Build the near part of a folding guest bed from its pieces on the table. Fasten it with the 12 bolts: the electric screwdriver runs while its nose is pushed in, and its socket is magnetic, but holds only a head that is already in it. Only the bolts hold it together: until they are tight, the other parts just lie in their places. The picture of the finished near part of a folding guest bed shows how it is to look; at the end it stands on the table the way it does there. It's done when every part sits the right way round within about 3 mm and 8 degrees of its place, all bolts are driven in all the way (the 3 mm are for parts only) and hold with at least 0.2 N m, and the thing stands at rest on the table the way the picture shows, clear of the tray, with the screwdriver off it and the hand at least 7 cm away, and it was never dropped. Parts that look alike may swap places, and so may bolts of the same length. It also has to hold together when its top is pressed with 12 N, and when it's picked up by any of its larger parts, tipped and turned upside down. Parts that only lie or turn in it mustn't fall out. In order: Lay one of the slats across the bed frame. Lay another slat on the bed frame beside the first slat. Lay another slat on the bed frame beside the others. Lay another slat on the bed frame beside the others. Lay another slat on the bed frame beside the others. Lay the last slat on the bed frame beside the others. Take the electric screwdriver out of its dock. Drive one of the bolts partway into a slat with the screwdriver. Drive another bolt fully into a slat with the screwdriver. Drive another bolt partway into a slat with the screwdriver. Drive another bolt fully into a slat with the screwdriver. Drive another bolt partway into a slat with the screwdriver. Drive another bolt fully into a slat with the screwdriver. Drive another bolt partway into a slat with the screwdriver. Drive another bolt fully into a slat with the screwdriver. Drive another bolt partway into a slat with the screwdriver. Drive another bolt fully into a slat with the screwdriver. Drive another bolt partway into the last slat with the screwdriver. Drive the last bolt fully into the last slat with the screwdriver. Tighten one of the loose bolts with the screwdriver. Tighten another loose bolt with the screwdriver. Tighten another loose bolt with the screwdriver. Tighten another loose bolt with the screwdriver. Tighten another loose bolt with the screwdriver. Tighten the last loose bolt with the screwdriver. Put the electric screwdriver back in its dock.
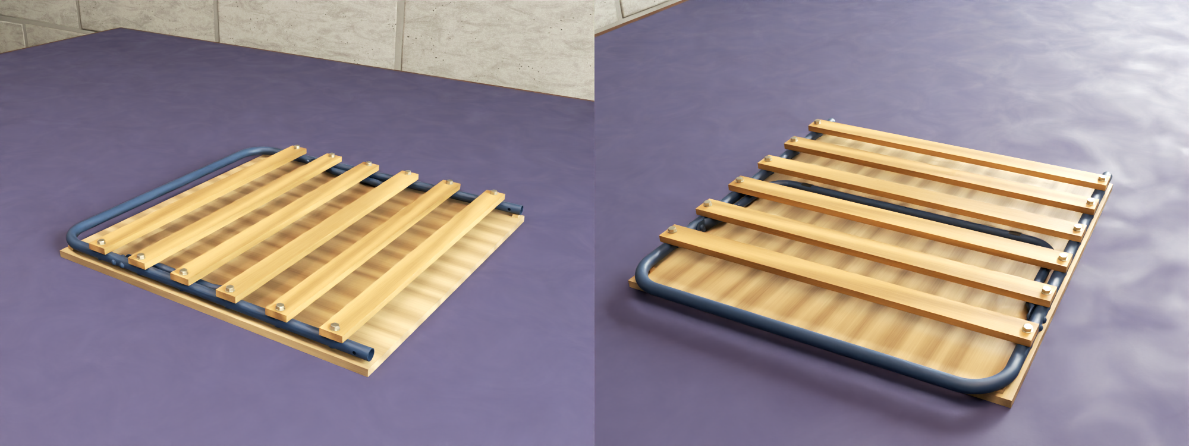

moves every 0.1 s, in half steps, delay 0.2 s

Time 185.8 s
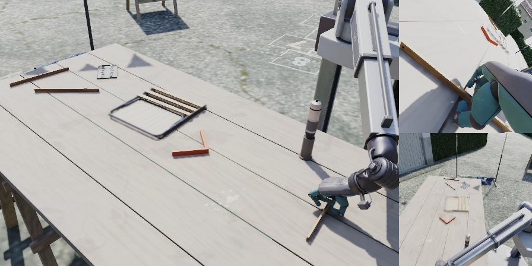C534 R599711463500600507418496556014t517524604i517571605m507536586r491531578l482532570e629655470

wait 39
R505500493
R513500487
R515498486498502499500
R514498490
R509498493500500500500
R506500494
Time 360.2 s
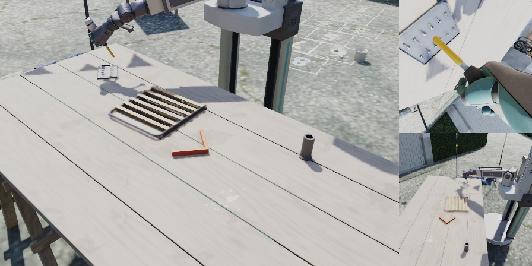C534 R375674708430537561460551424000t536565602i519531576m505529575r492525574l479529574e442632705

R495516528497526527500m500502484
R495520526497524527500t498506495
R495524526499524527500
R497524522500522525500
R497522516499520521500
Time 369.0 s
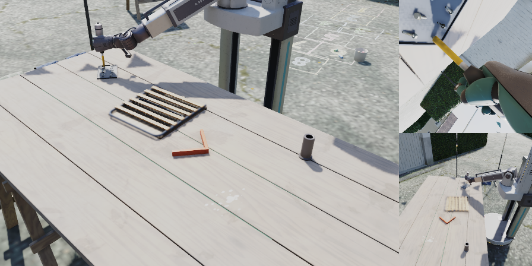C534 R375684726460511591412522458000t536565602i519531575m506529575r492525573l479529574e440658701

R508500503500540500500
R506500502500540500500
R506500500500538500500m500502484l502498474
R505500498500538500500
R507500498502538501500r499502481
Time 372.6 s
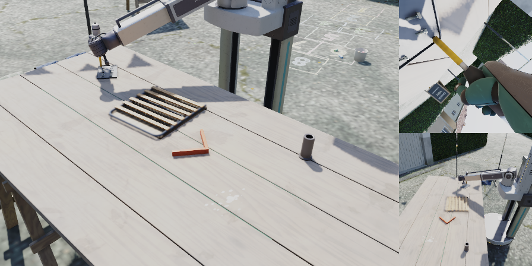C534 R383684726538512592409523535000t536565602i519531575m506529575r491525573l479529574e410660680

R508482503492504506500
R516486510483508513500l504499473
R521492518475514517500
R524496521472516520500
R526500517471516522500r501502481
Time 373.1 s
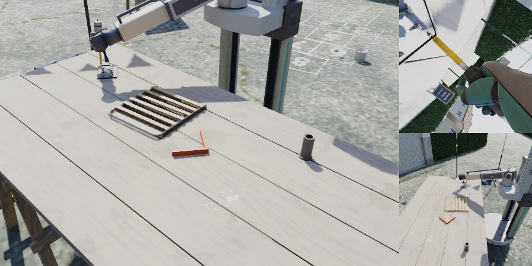C534 R385683728541521589409520537000t536565602i519531575m506529575r492525573l479529574e411656682

R526502515469518521500i500501482
R525506515470518519500
R523508512473518518500l503499473
R523508508473520518500
R523510506473522518500
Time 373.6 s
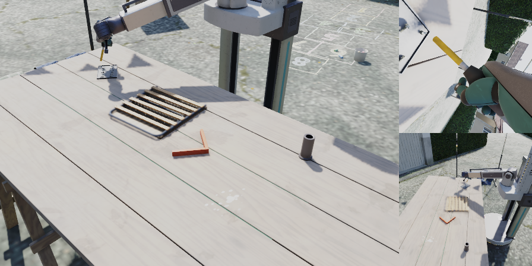C534 R392685732547550573413515546000t536565602i519531575m506529575r492525573l479529574e416646691

R522512503473522518500r500502481
R523514500473522518500
R523514500473524516500
R522514497473524516500
R520514492473524516500
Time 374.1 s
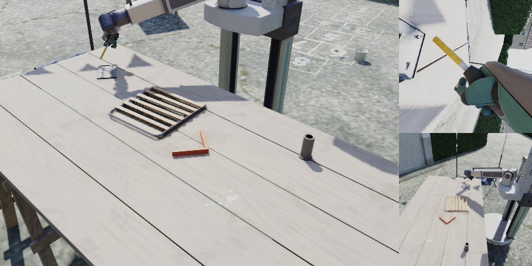C534 R399689732549572549421514560000t536565602i519531575m506529575r492525573l479529574e420641700

R519516488474526514500m500503484
R517516487475526512500
R518516485475526512500i501501482
R517514482475528512500r499502481
R515514482477528511500
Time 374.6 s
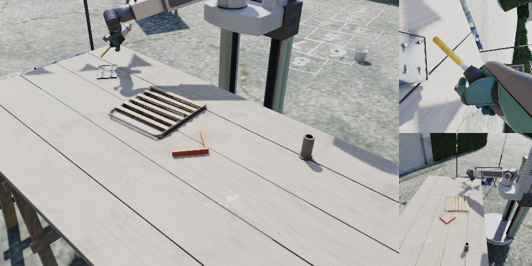C534 R404695729546587519434519573000t536565602i519531575m505529575r492525573l479529574e425638707

R514514479477528511500
R512514477477530511500
R511512474476530509500
R509512474477530507500r500502481
R507512473477530507500t497504498
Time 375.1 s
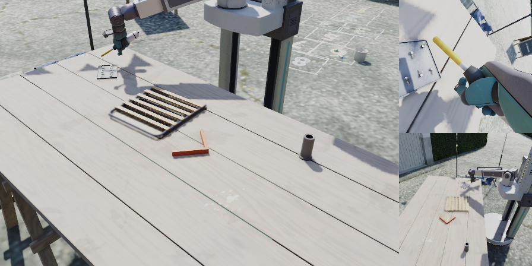C534 R408700722538592489452529583000t536565602i519531575m505529575r491525573l479529574e429638712

R505510472478530507500
R504508470479530505500
R502506469478530503500
R500506468478530503500r501502481
R498504470478530503500
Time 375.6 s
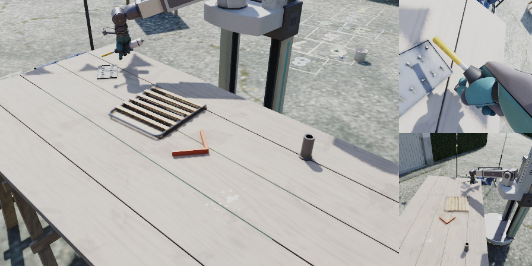C534 R409703714525589462473544586000t536565602i519531575m505529575r492525573l479529574e431639715

R498502470478532501500
R495500471478532501500
R493500470480532502500
R491500471481532500500t498505498
R489498471480532497500r500502481
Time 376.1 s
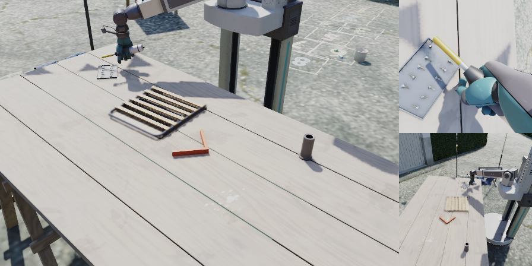C534 R408704705508579440496561579000t536565602i519531575m505529575r492525573l479529574e432640717

R488498473480532497500t498505497
R486498474480532497500
R485496476480530495500
R483494477480530495500
R481494476481532493500
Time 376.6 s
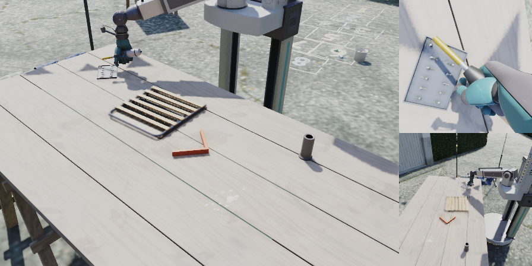C534 R404704697489567427519574565000t536565602i519531575m505529575r492525573l479529574e432641718

R479496480479532493500
R477498481479532493500
R477498486482530492500
R479498488484526492500
R482498490487522494500
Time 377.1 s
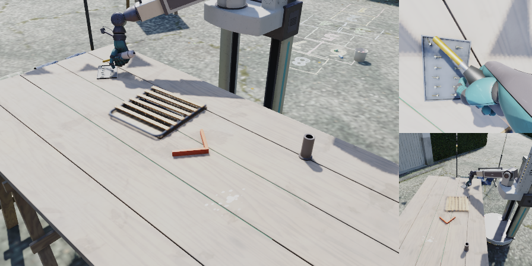C534 R398703691470554421539582542000t536565602i519531575m505529575r492525573l479529574e429644720

R488498492491514495500
R494498494495510496500
R497498497497506497500r499502481
R496498499499504497500
hold
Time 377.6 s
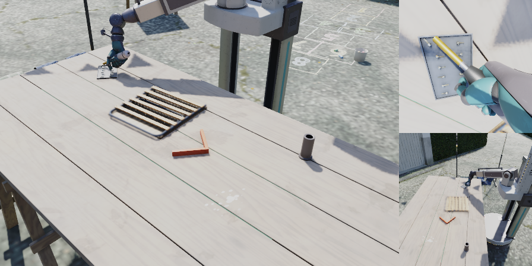C534 R394702689460548422548583527000t536565602i519531575m505529574r492525573l479529574e427646721

Rm501502484r500502481
hold
hold
R501498498503500499500l504499473
hold
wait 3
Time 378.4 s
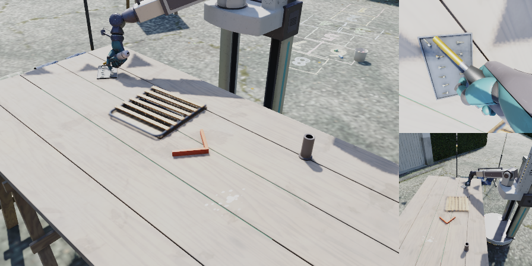C534 R394702689460548422549583526000t536565602i519531575m506529574r492525573l479529574e427646721

hold
hold
Rm500502484
hold
Rr501502481
Rl503499474
hold
Rr500502481
hold
hold
hold
hold
Ri501500481
hold
hold
Rt499505497
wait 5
Rr499502481
hold
hold
hold
Rt497505497r500502481l504499473
Ri500501482
R502500494503494497500
R502500488506490494500
R501500485509488493500
R501500485508488494500
R501504490506492496500
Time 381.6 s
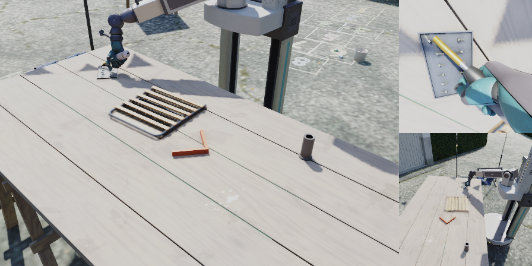C534 R394702687464551422549581531000t536565602i519531575m506529574r492525573l479529574e426645720

R501506496
hold
R500500500
hold
Rr501502481l503499474
Ri501500482m500503485
hold
